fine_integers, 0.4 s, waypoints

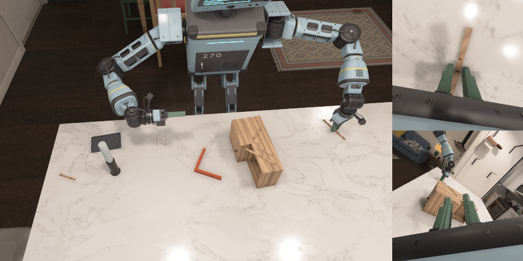R 460 -216 262, 0 100 0, 64 0 77, 22. L 417 566 13, 0 -1 -100, 43 -90 1, 19. Base. Camera 1225 -214 1166, -60 4 -80, 8 100 -1
45984,-21646,26220,-6581,-18189,-18197,2151,41718,56551,1350,30567,6943,31,1854,0,0,0

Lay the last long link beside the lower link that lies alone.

45975,-21685,26229,-6676,-18213,-18087,2151,41718,56551,1150,30531,7069,39,801,0,0,0
